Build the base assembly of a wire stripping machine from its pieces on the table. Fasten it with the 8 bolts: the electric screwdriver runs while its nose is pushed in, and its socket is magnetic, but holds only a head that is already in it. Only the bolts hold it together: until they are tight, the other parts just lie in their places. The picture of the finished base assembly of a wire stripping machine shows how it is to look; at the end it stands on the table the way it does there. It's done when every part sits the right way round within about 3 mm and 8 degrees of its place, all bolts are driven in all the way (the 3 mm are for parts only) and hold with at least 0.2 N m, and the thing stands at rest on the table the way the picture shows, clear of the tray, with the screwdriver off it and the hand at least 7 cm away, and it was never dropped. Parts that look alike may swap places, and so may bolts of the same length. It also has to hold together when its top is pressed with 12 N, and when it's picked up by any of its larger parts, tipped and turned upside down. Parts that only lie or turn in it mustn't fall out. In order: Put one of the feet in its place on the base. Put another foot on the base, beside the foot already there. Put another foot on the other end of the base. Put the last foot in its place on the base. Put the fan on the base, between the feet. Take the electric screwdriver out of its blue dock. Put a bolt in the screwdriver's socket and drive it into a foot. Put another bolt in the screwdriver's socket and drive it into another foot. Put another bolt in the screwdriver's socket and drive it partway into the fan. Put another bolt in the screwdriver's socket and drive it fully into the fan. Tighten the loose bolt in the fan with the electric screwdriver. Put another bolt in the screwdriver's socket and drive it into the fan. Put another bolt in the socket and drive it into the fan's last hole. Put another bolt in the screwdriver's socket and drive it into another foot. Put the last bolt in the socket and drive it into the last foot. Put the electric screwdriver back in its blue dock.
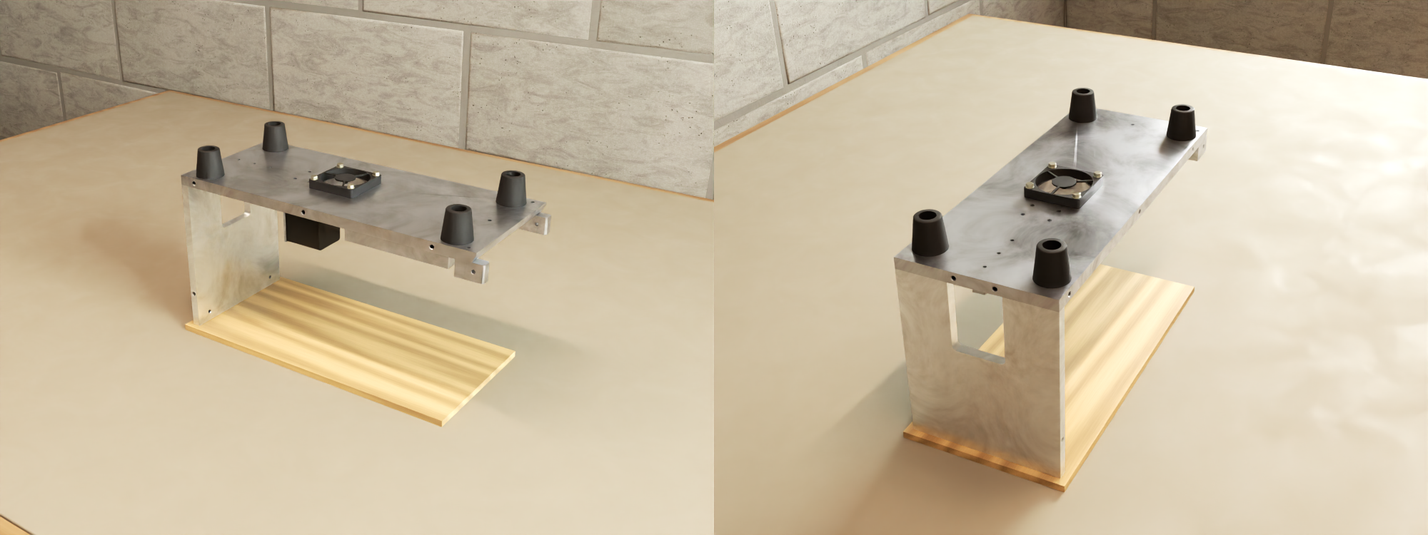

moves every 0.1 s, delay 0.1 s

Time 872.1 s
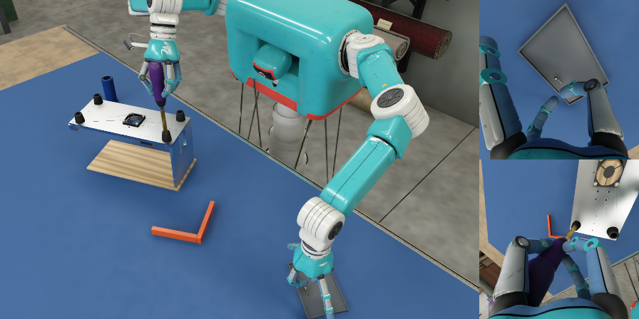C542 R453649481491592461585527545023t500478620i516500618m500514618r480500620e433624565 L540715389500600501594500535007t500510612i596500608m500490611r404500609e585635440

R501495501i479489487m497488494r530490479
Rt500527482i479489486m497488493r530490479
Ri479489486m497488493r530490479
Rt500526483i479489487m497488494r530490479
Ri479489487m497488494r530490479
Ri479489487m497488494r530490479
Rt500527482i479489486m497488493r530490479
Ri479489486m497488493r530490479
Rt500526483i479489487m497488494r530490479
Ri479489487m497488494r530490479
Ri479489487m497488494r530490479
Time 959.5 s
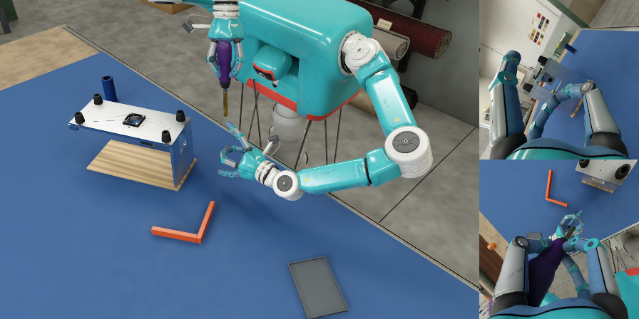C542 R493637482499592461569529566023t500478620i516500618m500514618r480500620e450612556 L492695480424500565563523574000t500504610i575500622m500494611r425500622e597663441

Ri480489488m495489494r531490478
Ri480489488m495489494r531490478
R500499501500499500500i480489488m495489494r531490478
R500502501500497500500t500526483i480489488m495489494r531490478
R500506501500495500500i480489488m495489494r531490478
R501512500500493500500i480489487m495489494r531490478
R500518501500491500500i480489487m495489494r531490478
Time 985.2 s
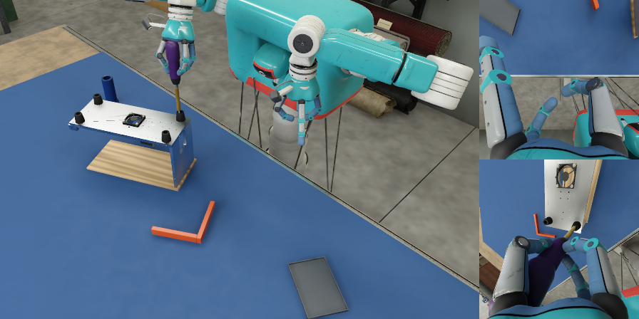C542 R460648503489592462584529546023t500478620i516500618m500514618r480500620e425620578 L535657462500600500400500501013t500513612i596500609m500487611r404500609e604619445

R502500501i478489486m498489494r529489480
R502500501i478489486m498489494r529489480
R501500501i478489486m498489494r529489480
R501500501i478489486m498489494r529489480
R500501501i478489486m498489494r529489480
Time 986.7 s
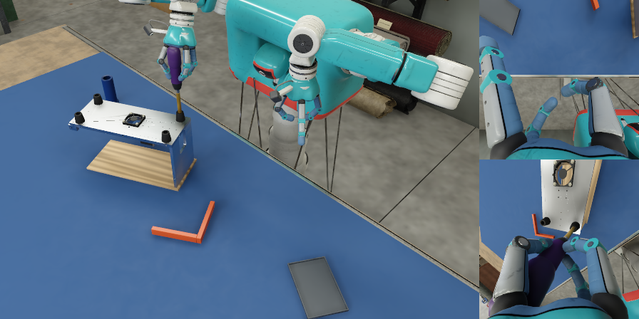C542 R461651503489592462584529545023t500478620i516500618m500514618r480500620e424622578 L535657462500600500400500501013t500513612i596500609m500487611r404500609e604619445

R502498502i478489486m498489494r529489480
Ri478489486m498489494r529489480
Ri478489486m498489494r529489480
R500498501i478489486m498489494r529489480
Ri478489486m498489494r529489480
Ri478489486m498489494r529489480
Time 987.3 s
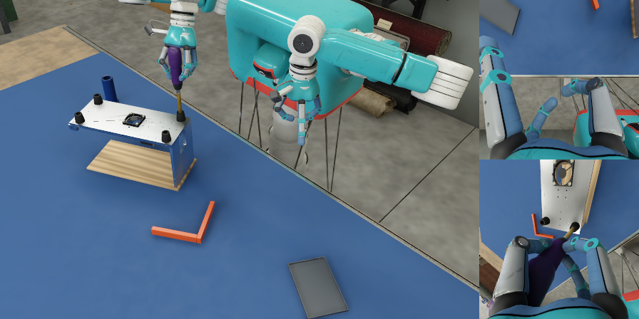C542 R461652503489592462584529546023t500478620i516500618m500514618r480500620e424622578 L535657462500600500400500501013t500513612i596500609m500487611r404500609e604619445

Ri478489486m498489494r529489480
Ri478489486m498489494r529489480
Ri478489486m498489494r529489480
Ri478489486m498489494r529489480
Ri478489486m498489494r529489480
Ri478489486m498489494r529489480
Ri478489486m498489494r529489480
Ri478489486m498489494r529489480
Ri478489486m498489494r529489480
R501500501i478489486m498489494r529489480
R501502501i478489486m498489494r529489480
R501502501i478489486m498489494r529489480
R501502501i478489486m498489494r529489480
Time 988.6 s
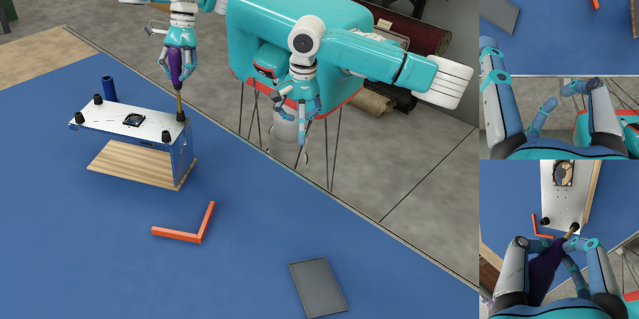C542 R461652503488592462584529545023t500478620i516500618m500514618r480500620e424622578 L535657462500600500400500501013t500513612i596500609m500487611r404500609e604619445

R501503501i478489486m498489494r529489480
Ri478489486m498489494r529489480
R500503501i478489486m498489494r529489480
Ri478489486m499489494r529489480
R500503501i478489486m499489494r529489480
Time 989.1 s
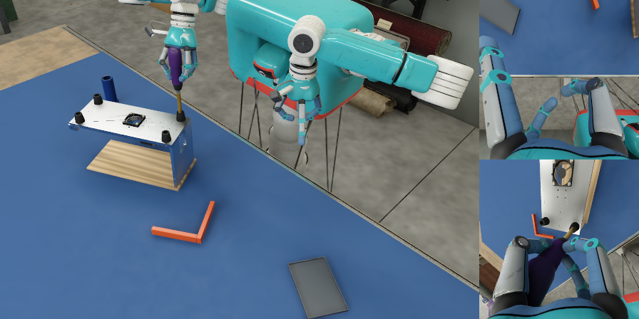C542 R461652503488592462584530545023t500478620i516500618m500514618r480500620e424622578 L535657462500600500400500501013t500513612i596500609m500487611r404500609e604619445

R500503501i478489486m499489494r529489480
R501504502i478489486m499489494r529489480
Ri478489486m499489494r529489480
R502503500i478489486m499489494r529489480
Ri478489486m499489494r529489480
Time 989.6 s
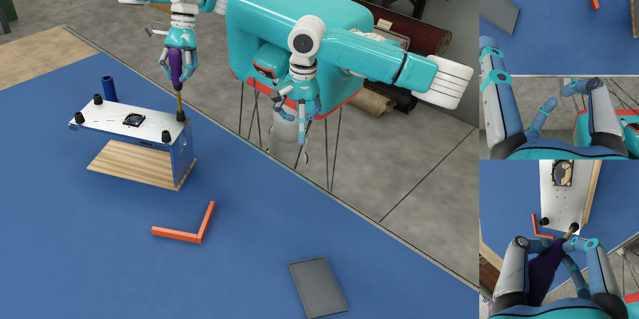C542 R461653503488591461584530545023t500478620i516500618m500514618r480500620e424622578 L535657462500600500400500501013t500513612i596500609m500487611r404500609e604619445

R501504500i478489486m499489494r529489480
R501504499i478489486m499489494r529489480
R500503499i478489486m499489494r529489480
Ri478489486m499489494r529489480
R500503501i478489486m499489494r529489480
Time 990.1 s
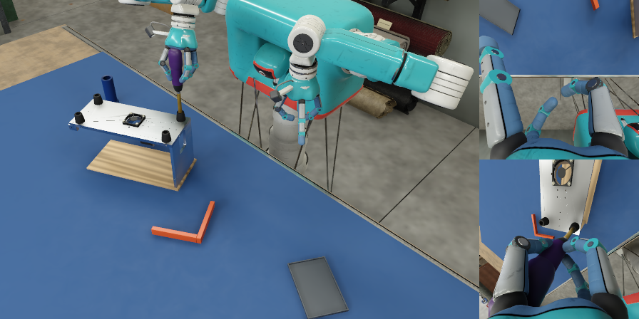C542 R461653503488592462584530545023t500478620i516500618m500514618r480500620e424623578 L535657462500600500400500501013t500513612i596500609m500487611r404500609e604619445

R500504501i478489486m499489494r529489480
Ri478489486m499489494r529489480
Ri478489486m499489494r529489480
Ri478489486m499489494r529489480
Ri478489486m499489494r529489480
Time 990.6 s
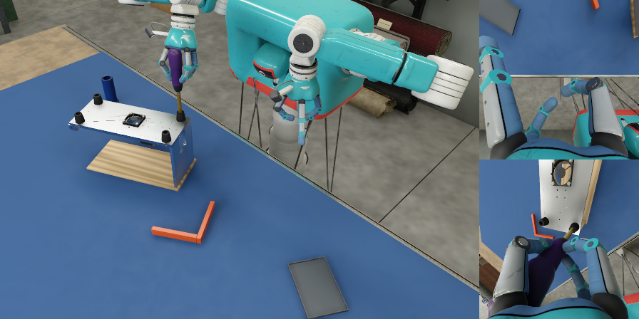C542 R461653503488592462584530545023t500478620i516500618m500514618r480500620e424623578 L535657462500600500400500501013t500513612i596500609m500487611r404500609e604619445

R501504501i478489486m499489494r529489480
Ri478489486m499489494r529489480
Ri478489486m499489494r529489480
Ri478489486m499489494r529489480
Ri478489486m499489494r529489480
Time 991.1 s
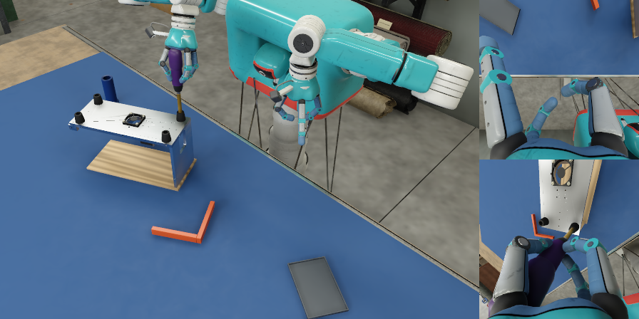C542 R461653503488592461584530545023t500478620i516500618m500514618r480500620e424623578 L535657462500600500400500501013t500513612i596500609m500487611r404500609e604619445

R500504500i478489486m499489494r529489480
Ri478489486m499489494r529489480
Ri478489486m499489494r529489480
Ri478489486m499489494r529489480
Ri478489486m499489494r529489480
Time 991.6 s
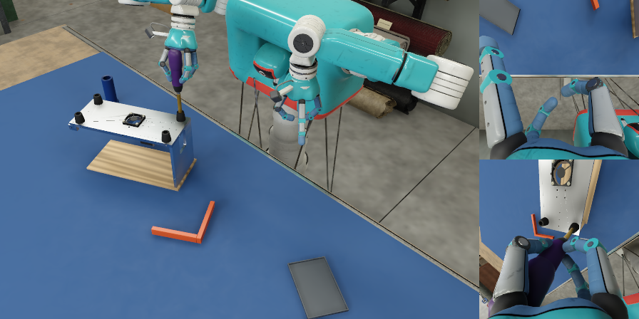C542 R461654503488592462584530545023t500478620i516500618m500514618r480500620e424623578 L535657462500600500400500501013t500513612i596500609m500487611r404500609e604619445

R501504501i478489486m499489494r529489480
Ri478489486m499489494r529489480
Ri478489486m499489494r529489480
Ri478489486m499489494r529489480
R500504500i478489486m499489494r529489480
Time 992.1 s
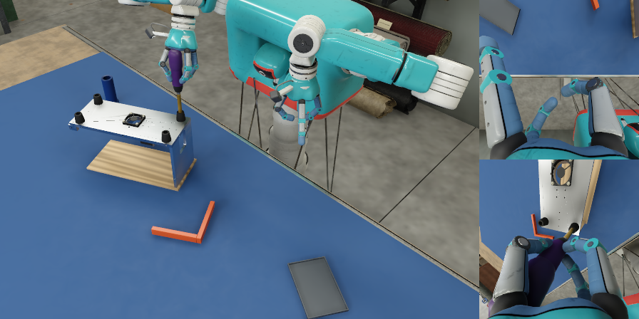C542 R461654503488592461584530545023t500478620i516500618m500514618r480500620e424623578 L535657462500600500400500501013t500513612i596500609m500487611r404500609e604619445

Ri478489486m499489494r529489480
Ri478489486m499489494r529489480
Ri478489486m499489494r529489480
Ri478489486m499489494r529489480
R501504501i478489486m499489494r529489480
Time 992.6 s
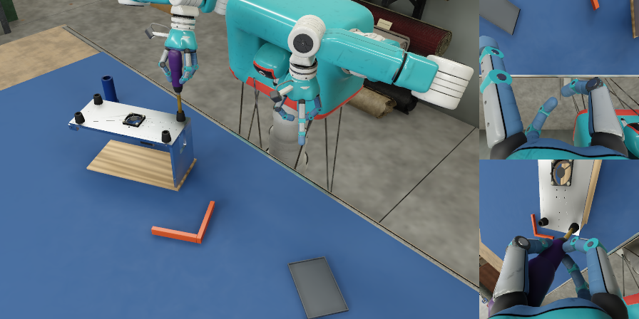C542 R461654503488592462584530545023t500478620i516500618m500514618r480500620e424623578 L535657462500600500400500501013t500513612i596500609m500487611r404500609e604619445

Ri478489486m499489494r529489480
Ri478489486m499489494r529489480
Ri478489486m499489494r529489480
Ri478489486m499489494r529489480
Ri478489486m499489494r529489480
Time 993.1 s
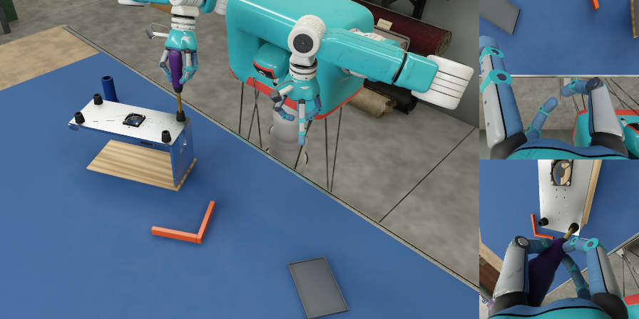C542 R461654503488591461584530545023t500477620i516500618m500514618r480500620e424623578 L535657462500600500400500501013t500513612i596500609m500487611r404500609e604619445

R500504501t500527481i478489486m499489494r529489480
Rt500525484i478489486m499490495r529489480
Ri479489486m499490495r529489480
Ri479489486m499490495r529489480e499514495
Ri479489487m499490495r529489480
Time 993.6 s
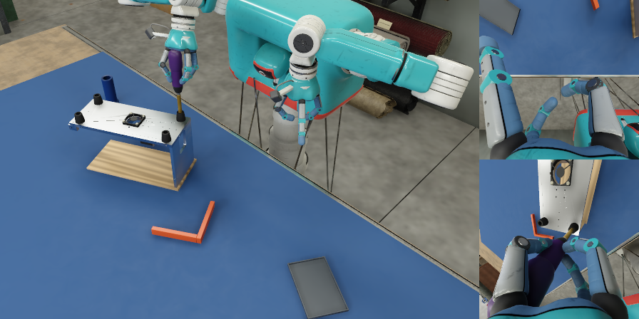C542 R461654503488592461584530545023t500477621i516500617m500513618r480500620e423625578 L535657462500600500400500501013t500513612i596500609m500487611r404500609e604619445

Ri479489487m499490495r529489480
Ri479489487m499490495r529489480
Ri479489487m498490495r529489480
Ri479489487m498490495r529489480
Ri479489487m498490495r529489480
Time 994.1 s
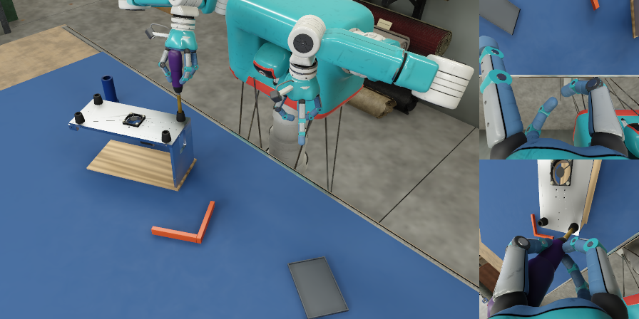C542 R461654503488592462584530545023t500477621i516500617m500513618r480500620e423626577 L535657462500600500400500501013t500513612i596500609m500487611r404500609e604619445

Ri479489487m498490495r529489480
Ri479489487m498490495r529489480
Ri479489487m498490495r529489480
Ri479489487m498490495r529489480
Ri479489487m498490495r529489480
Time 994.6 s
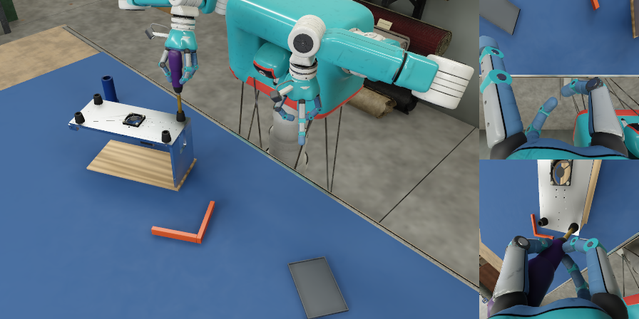C542 R461654503488592462584530545023t500477621i516500617m500513618r480500620e423626577 L535657462500600500400500501013t500513612i596500609m500487611r404500609e604619445

Ri479489487m498490495r529489480
Ri479489487m498490495r529489480
Rt500526483i479489486m498490495r529489479
Ri479489486m498490495r529489479
Rt500525484i479489487m498490495r529489480
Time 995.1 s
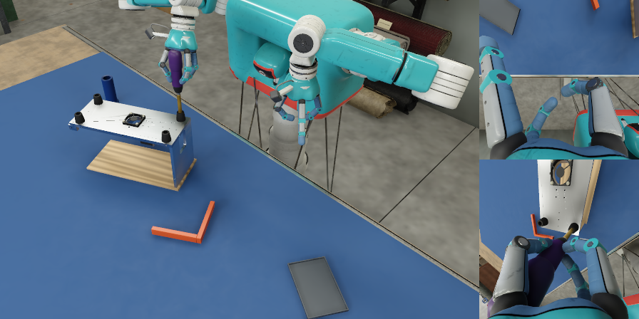C542 R461654503488592462584530545023t500477620i516500617m500514618r480500620e423626577 L535657462500600500400500501013t500513612i596500609m500487611r404500609e604619445

Ri479489487m498490495r529489480
Ri479489487m498490495r530489480
Rt500526483i479489487m498490495r530489480
Ri479489487m498490495r530489480
Ri479489487m498490495r530489480
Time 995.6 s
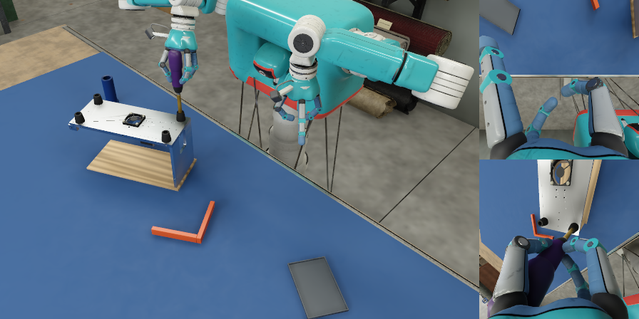C542 R461654503488592462584530545023t500477620i516500617m500514618r480500620e423626577 L535657462500600500400500501013t500513612i596500609m500487611r404500609e604619445

Ri479489487m498490495r530489480
Ri479489487m498490495r530489480
Ri479489487m498490495r530489480
Ri479489487m498490496r530489480
Ri479489487m498490496r530489480
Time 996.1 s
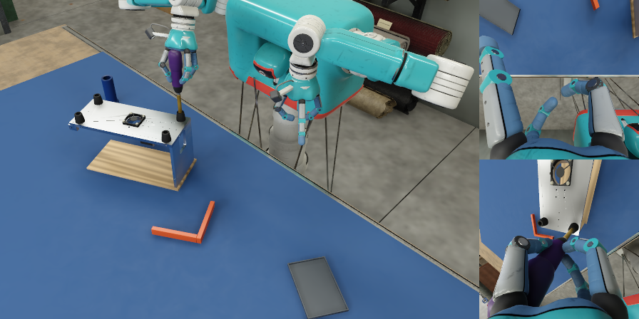C542 R461654503488592462584530545023t500477621i516500617m500514618r480500620e423626577 L535657462500600500400500501013t500513612i596500609m500487611r404500609e604619445

Ri479489487m498490495r530489480
Ri479489487m498490495r530489480
Ri479489487m498490495r530489480
Ri479489487m498490495r530489480
Ri479489487m498490495r530489480
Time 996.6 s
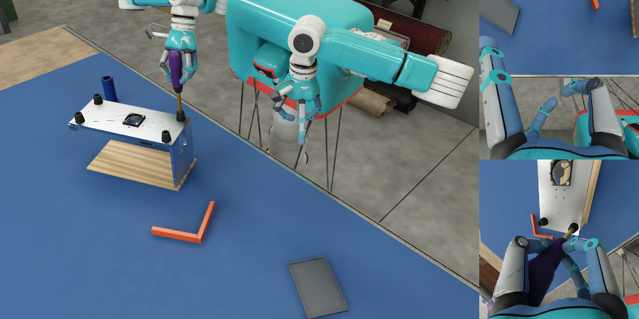C542 R461654503488592462584530545023t500477621i516500618m500513618r480500620e423626577 L535657462500600500400500501013t500513612i596500609m500487611r404500609e604619445

Ri479489487m498490495r530489480
Ri479489487m498490495r530489480
Ri479489487m498490495r530489480
Ri479489487m498490495r530489480
Ri479489487m498490495r530489480
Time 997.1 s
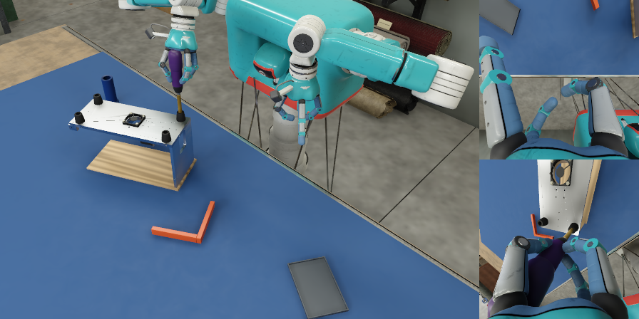C542 R461654503488592462584530545023t500477621i516500618m500513618r480500620e423626577 L535657462500600500400500501013t500513612i596500609m500487611r404500609e604619445

Ri479489487m498490495r530489479
Ri479489487m498490495r530489479
Ri479489487m498490495r530490479
Ri479489487m498490495r530490479
Ri479489487m498490495r530490479
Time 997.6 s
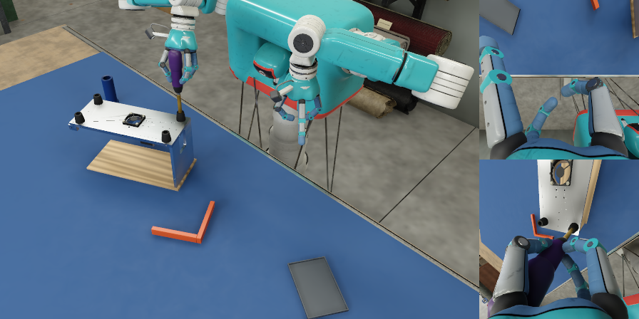C542 R461654503488592462584530545023t500477621i516500618m500513618r480500620e423626577 L535657462500600500400500501013t500513612i596500609m500487611r404500609e604619445

Ri479489487m498490495r530490479
R500503500i479489487m498490495r530490479
R500501499i479489487m498490495r530490479
R500499499i479489487m498490495r530490479
R500496500i479489487m498490495r530490479
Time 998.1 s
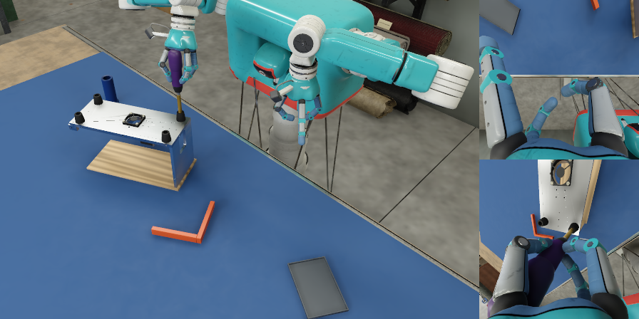C542 R461654503489592462584529545023t500477621i516500618m500513618r480500620e424626577 L535657462500600500400500501013t500513612i596500609m500487611r404500609e604619445

R500492500i479489487m498490495r530490479
R500486500i479489487m498490495r530490479
R498478504499501500500i479489486m498490494r530490479
R495476508500502500500i479489486m498490494r530490479
R489478514500504500500i479489486m498490494r530490479
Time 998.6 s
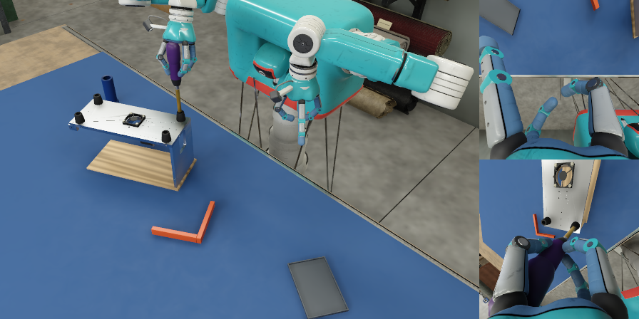C542 R460646505489592463585529544023t500477621i516500618m500514618r480500620e424622578 L535657462500600500400500501013t500513612i596500609m500487611r404500609e604619445

R483481519500506500500i479489486m498490494r530490479
R477485526501509500500i479489486m498490494r530490479
R473488532501511499500i479489486m498490494r530490479e489491533
R470493535501512499500i479489486m498490494r530490479e489489541
R469497536501512499500i479489486m497490494r530490479
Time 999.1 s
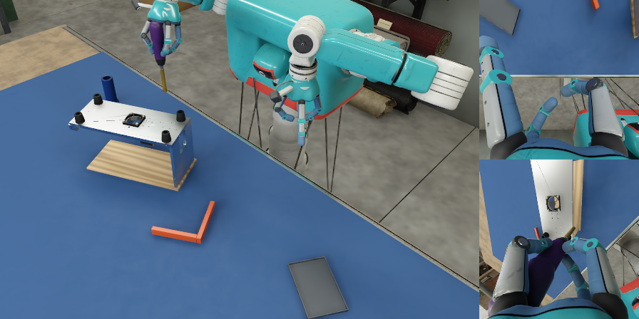C542 R446640519483593466592527529023t500477620i516500618m500514618r480500620e419617594 L535657462500600500400500501013t500513612i596500609m500487611r404500609e604620445

R469501536502513499500i479489486m497490495r530490479
R468503536502513500500i479489487m497490495r530490479
R468503536501513500500i479489487m497490495r530490479
R469504537501513500500i479489487m497490495r530490479
R469504535501513500500i479489487m497490495r530490479
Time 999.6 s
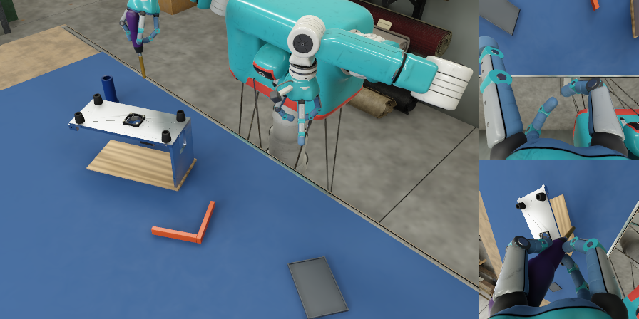C542 R428643540477594473596526506023t500477620i516500618m500514618r480500620e415620616 L535657462500600500400500501013t500513612i596500609m500487611r404500609e604620445

R469504534500513501500i479489487m497490495r530490479
R469504534500513501500i479489487m497490495r530490479
R469506535500513501500i479489487m497490495r530490479
R469509535500513501500i479489487m497490495r530490479
R470511535500513501500i479489487m497490495r530490479
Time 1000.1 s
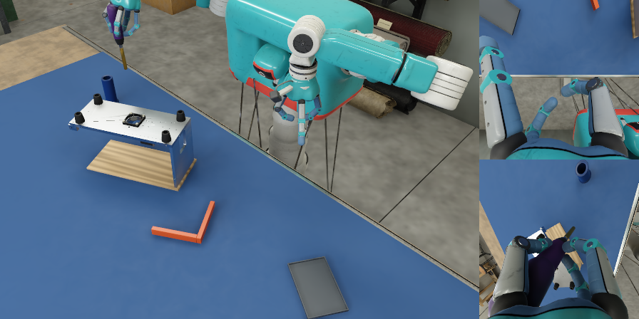C542 R410648559470593480595527482023t500477620i516500618m500514618r480500620e417622637 L535657462500600500400500501013t500513612i596500609m500487611r404500609e604620445

R470512534500513501500i479489487m497490495r530490479
R471514533499513501500i479489487m497490495r530490479
R473517532499512502500i479489487m497490495r530490479
R475519530499511502500i480489487m497490495r530490479
R479521524500509501500i480489487m497490495r530490479
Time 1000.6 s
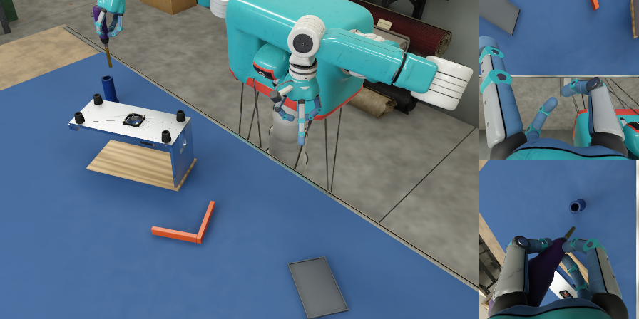C542 R395658577464592487587528460023t500477620i516500618m500514618r480500620e424623654 L535657462500600500400500501013t500513612i596500609m500487611r404500609e604620445

R484523518500507501500i480489487m497490495r530490479
R490526512500504501500i480489487m497490495r530490479
R495527508500502500500i480489487m497490495r530490479
R499526504i480489487m497490495r530490479
R501524501i480489487m497490495r530490479
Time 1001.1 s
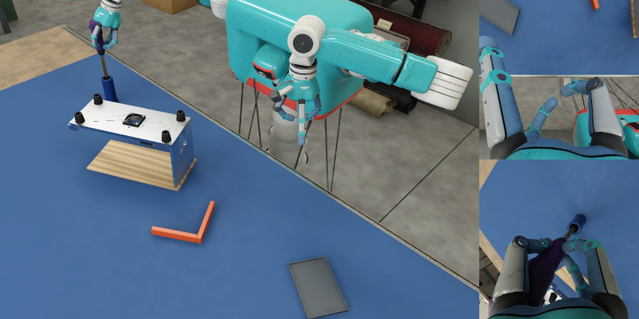C542 R389674583463592489584529453023t500477620i515500618m500514618r480500620e427625659 L535657462500600500400500501013t500513612i596500609m500487611r404500609e604620445

R502522500i480489487m497490495r530490479
R502520500i480489487m497490495r530490479
R501518500i480489487m497490495r530490479
R501515500i480489487m497490495r530490479
R501512500i480489487m497490495r530490479
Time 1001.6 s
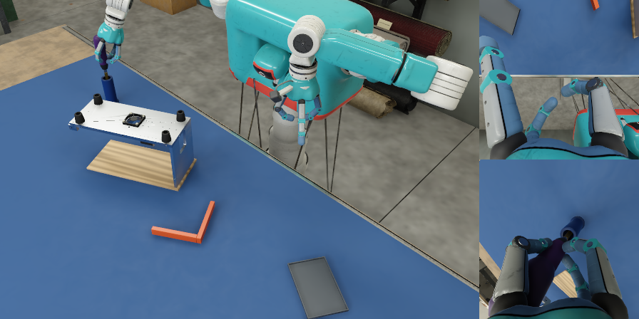C542 R389686583463592490584529453023t500477620i515500618m500514618r480500620e426628659 L535657462500600500400500501013t500513612i596500609m500487611r404500609e604620445

R501508500i480489487m497490495r530490479
R502505501i480489487m497490495r530490479
R501502501i480489487m497490495r530490479
R501500501i480489487m497490495r530490479
Ri480489487m497490495r530490479
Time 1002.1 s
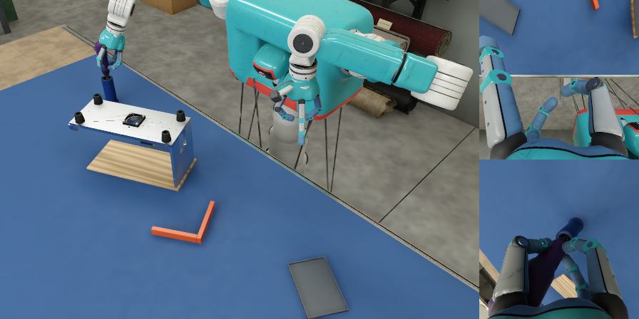C542 R389690583463592489584529454023t500477620i515500618m500514618r480500620e425629659 L535657462500600500400500501013t500513612i596500609m500487611r404500609e604620445

Ri480489487m497490495r530490479
Ri480489487m497490495r530490479
Ri480489487m497490495r530490479
Ri480489487m497490495r530490479
Ri480489487m497490495r530490479
R500498500i480489487m497490495r530490479
R500499500i480489487m497490495r530490479
R500501501i480489487m497490495r530490479
R501502501i480489487m496490495r530490479
R501502501i480489487m496490495r530490479
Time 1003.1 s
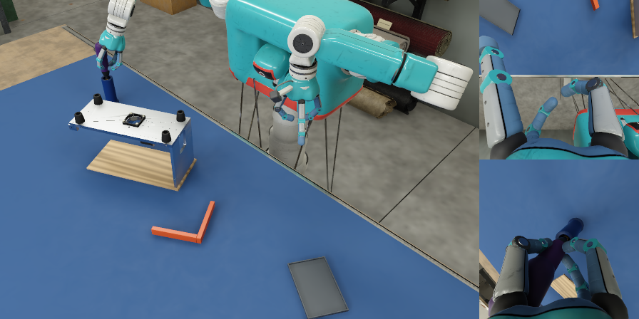C542 R389691583463592489584529454023t500477620i515500618m500514618r480500620e425629658 L535657462500600500400500501013t500513612i596500609m500487611r404500609e604620445

R501502500i480489487m496490495r530490479
R501502500i480489487m496490495r530490479
R501503501i480489487m496490495r530490479
R501503501i480489487m496490494r530490479
R501502501i480489487m496490495r530490480
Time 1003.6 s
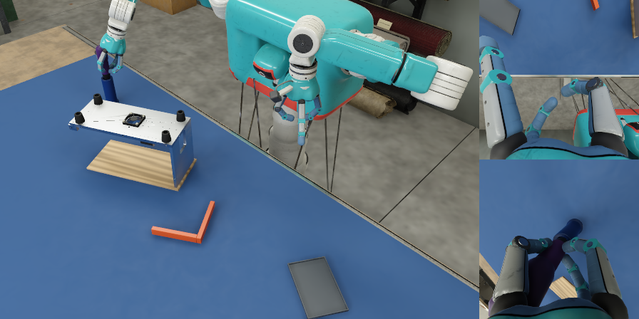C542 R389694583463592489584529454023t500477620i515500618m500514618r479500620e425630658 L535657462500600500400500501013t500513612i596500609m500487611r404500609e604620445

R501502501i480489487m496490494r530490479
R501503501t500526482i480489487m496490494r530490479
R501503502i480489487m496490494r531490478
R501503503i480489487m496490495r530490479
R501498501500500500500t500525483i481489487m496490495r530489480
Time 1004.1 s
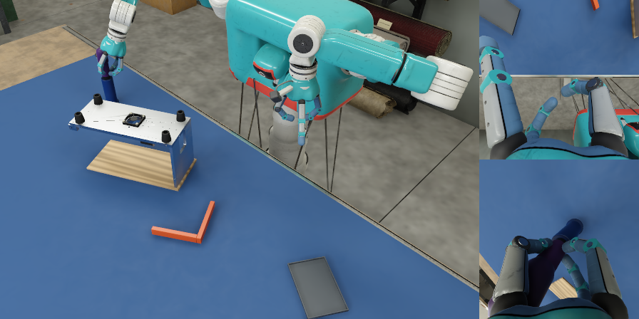C542 R389695583462592489584529454023t500478620i515500618m500514618r479500620e424631658 L535657462500600500400500501013t500513612i596500609m500487611r404500609e604620445

Rt500525484i481489488m496490495r530490480
Ri481489487m496490494r531490478
Rt500526483i481489487m496490495r531490478
Ri481489487m496490494r531490478
Rt500525484i481489488m496490495r531490479
Ri481489487m496490495r530490479
R501498502i481489488m496490495r531490479
Rt500526483i481489487m496490495r531490478
Rt500519489i486492492m498493496r525496485
Rt500506497i496497498m499498499r508497497
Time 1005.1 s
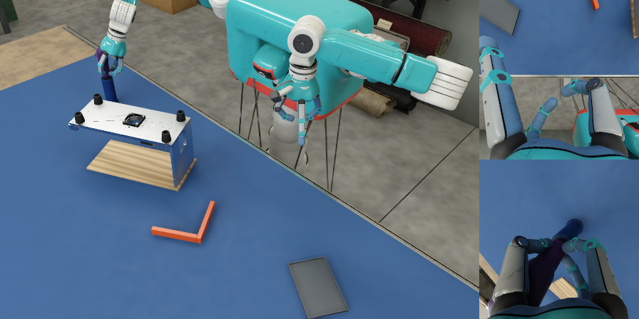C542 R389695583462592489584529454024t500477620i515500618m500514618r479500620e424631658 L535657462500600500400500501013t500513612i596500609m500487611r404500609e604620445

Rt500499500i501500500m500501500r499500500
Rt500498500i502500500m500502500r498500500
R500499502t500498500i504500500m500504500r498500500
Rt500496500i506500501m500506501r497500500
Rt500484502i519500504m500520504r484500502
Rt500483502i520500505m500521504r480500502
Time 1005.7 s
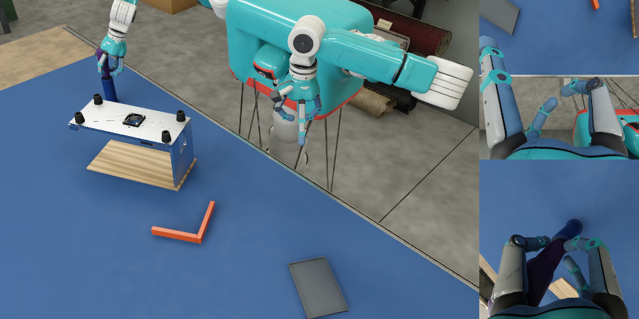C542 R389695583462592489584529454040t500469622i523500619m500522620r472500621e425631658 L535657462500600500400500501013t500513612i596500609m500487611r404500609e604620445

Ri517500503m500518503r486500501
Rt500497500i510500501m500511501r494500500
Ri505500501
Ri503500501
R500498500
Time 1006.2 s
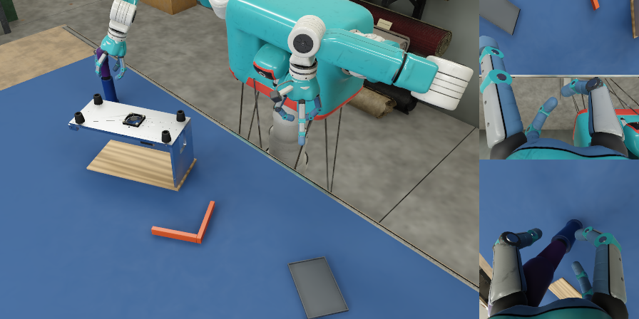C542 R389695583462592489584529454069t500458623i541500623m500541623r458500623e425631658 L535657462500600500400500501013t500513612i596500609m500487611r404500609e604620445

R500496500i501500500
R501492500
R501485500
R501479500
R500470500
